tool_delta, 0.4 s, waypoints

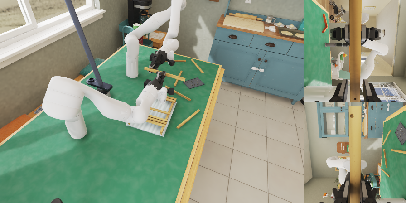R 85 559 810, 40 -1 91, 0 100 1, 15. L 29 558 884, -40 2 -92, 0 -100 -2, 24. Camera 889, 4 67 74, 100 -5 0

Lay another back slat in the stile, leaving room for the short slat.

R500500500500500500497 L500500500499500501488
